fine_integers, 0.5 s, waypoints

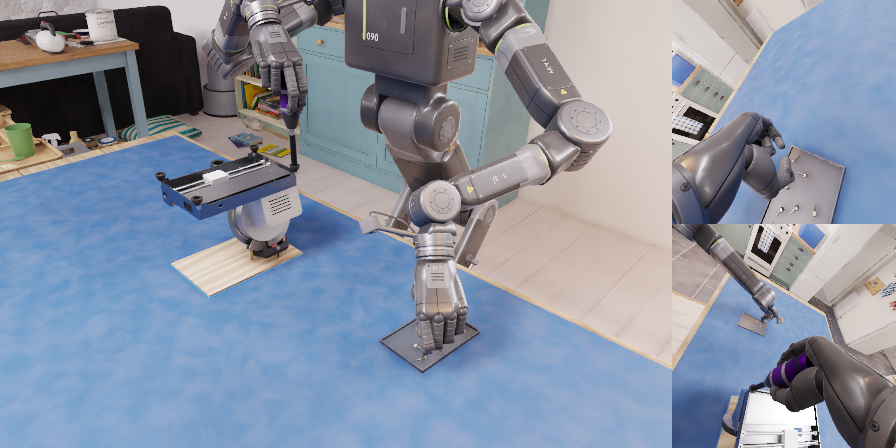R 429 77 328, -2 2 -100, 33 94 1, 28, tips 17 27 125, 24 70 125, 6 70 125, -10 43 56, -22 42 51. L 495 464 36, 3 3 -100, -70 -71 -4, 3, tips 17 -33 106, 18 -60 108, 6 -43 75, -10 -40 66, -21 -39 59. Base. Camera 1058 834 621, -62 -62 -49, -71 70 0
42865,7746,32757,-5279,-30738,-282,2827,1728,2665,12453,2379,7029,12482,631,6955,12482,-1003,4301,5577,-2183,4168,5071,49471,46385,3568,-28728,11780,-202,322,1717,-3346,10624,1807,-6010,10773,616,-4327,7461,-992,-4022,6603,-2139,-3949,5946,0,0,0

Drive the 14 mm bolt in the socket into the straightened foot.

42739,7915,32839,-5419,-30743,-292,1348,1988,5872,11151,2133,5386,12004,603,5460,11968,-1024,4325,5636,-2134,4138,5084,49464,46388,3571,-28681,11944,-120,355,1806,-3299,10636,1819,-6106,10781,574,-4344,7474,-992,-4021,6657,-2093,-3962,5864,-23,25,1
